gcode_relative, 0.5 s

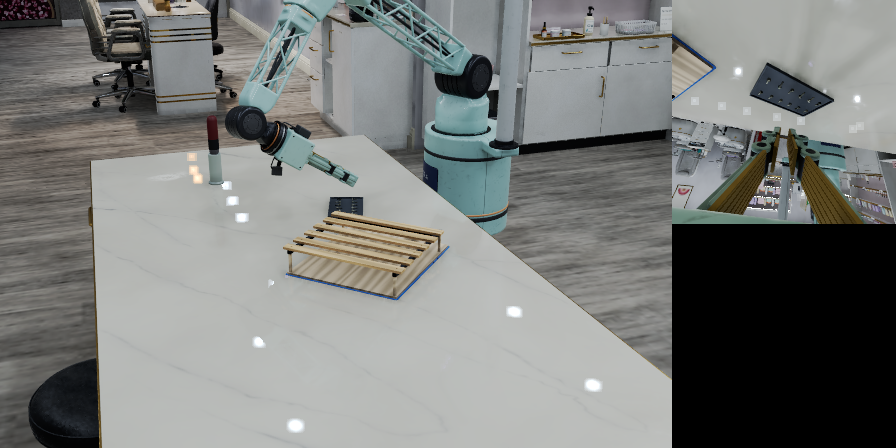R 527 351 92, -83 -12 -55, 14 -99 0, 15. Base. Camera 1115 2313 786, -25 -89 -38, -96 28 -1

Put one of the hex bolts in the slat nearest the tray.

G91 G1 X1.4 Y4.7 Z-12.7 A-1.5 B12.9 C-15.0 S14.5
